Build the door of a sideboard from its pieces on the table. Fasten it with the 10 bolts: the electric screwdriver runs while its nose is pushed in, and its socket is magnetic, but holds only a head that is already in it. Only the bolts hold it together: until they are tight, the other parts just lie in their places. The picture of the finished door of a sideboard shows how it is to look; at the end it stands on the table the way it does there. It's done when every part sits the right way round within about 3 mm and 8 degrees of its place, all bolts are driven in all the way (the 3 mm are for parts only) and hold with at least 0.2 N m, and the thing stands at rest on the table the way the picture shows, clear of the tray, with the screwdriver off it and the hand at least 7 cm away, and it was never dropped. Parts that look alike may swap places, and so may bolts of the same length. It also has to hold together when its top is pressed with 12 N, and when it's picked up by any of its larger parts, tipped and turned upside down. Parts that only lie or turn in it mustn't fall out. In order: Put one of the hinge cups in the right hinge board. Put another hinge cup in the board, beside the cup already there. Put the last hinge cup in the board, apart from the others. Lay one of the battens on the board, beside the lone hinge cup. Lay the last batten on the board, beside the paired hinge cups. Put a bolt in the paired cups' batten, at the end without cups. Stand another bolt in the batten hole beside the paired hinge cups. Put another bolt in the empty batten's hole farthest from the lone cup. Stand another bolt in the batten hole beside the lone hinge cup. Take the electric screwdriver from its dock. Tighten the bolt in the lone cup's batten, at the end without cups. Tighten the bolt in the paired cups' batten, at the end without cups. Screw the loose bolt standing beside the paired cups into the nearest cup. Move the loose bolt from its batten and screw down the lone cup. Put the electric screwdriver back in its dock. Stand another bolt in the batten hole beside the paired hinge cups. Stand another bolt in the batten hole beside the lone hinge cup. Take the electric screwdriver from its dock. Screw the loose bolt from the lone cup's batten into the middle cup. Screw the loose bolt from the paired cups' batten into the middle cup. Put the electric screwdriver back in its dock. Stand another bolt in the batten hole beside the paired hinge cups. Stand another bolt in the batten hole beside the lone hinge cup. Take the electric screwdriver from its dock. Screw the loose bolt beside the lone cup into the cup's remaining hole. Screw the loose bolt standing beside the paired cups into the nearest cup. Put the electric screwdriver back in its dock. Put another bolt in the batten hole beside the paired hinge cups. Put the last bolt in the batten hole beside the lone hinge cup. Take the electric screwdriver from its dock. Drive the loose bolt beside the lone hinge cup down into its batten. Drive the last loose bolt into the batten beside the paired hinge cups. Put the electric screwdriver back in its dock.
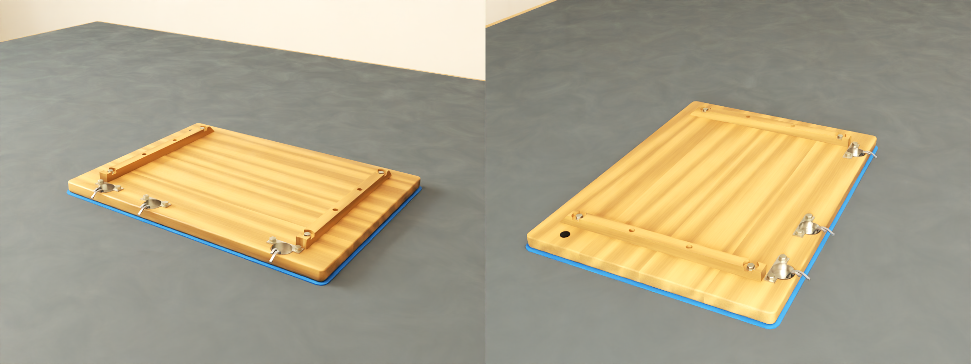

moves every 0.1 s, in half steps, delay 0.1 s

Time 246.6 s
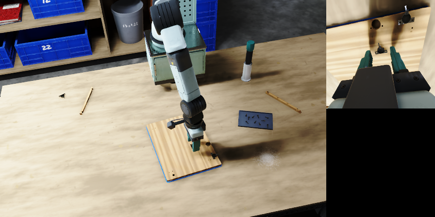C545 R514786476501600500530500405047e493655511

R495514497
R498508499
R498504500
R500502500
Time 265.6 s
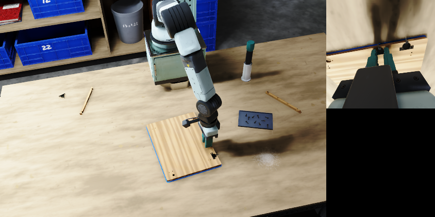C545 R528789480500600500529500404019e503658511

hold
R500508500
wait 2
R500510500
hold
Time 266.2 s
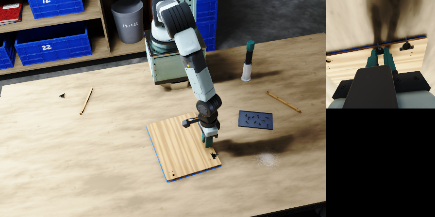C545 R528789480500600500529500404019e503658511

hold
hold
hold
hold
hold
hold
hold
hold
R500508500
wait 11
R500502500
R502498500
R502496500
hold
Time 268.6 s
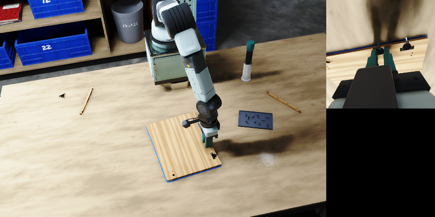C545 R528789480500600500529500404019e503659511

hold
hold
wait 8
R500502500
hold
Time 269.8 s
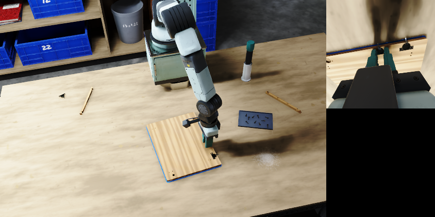C545 R528789480500600500529500404019e503658511

R500502500
R500502500
hold
R500502500
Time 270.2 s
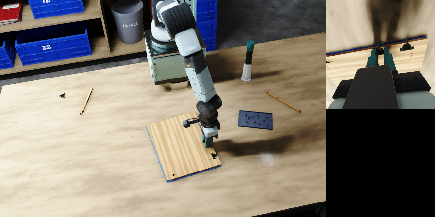C545 R528789480500600500529500404019e503659511

hold
hold
hold
hold
hold
hold
hold
hold
hold
hold
hold
hold
hold
R500504500
R500506500
R500508500
R500510500
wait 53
R500502500
R500486500
R492470500
R472462503500504500500
R448466508500514500500
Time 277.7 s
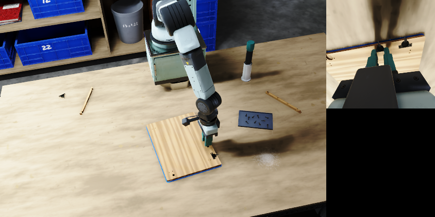C545 R527785481500600500529500404019e502656512

R425468513500528500500
R408472518500538500500
R400480519500542500500
R396484522500542500527
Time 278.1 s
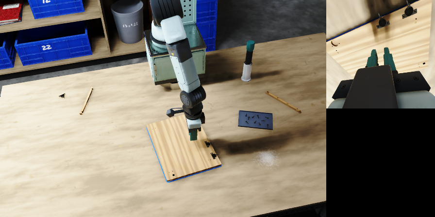C545 R511779484500600500508500400019e494648515

R397488526500540500500
R400490530500538500500
R400492530500538500500
R401490532502538500500
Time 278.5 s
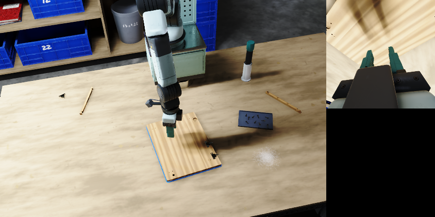C545 R489776489500600500479500402045e482643520

R399490534502536501500
R397490534500536502500
R403490533500536500500
R403490533500536500500
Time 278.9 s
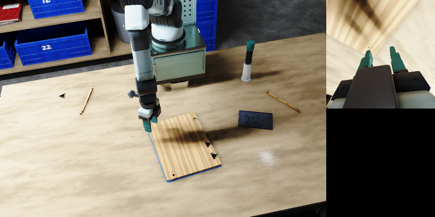C545 R468774497499600500453500412046e469640525

R401492535500536500500
R404494537500536500500
R406494538500534500500
R403494541500534500500
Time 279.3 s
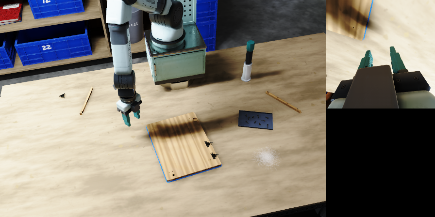C545 R448773504500600500431500427046e456638533

R403494543500536500500
R402494546500536500500
R404496547500534502500
R407498549500534502500
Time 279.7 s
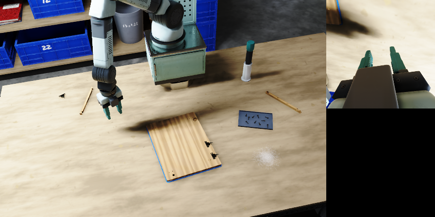C545 R427771514500600500415500447046e443638542

R409500550500534500500
R406502553500536500500
R408502553500534500500
R406500555500534500500
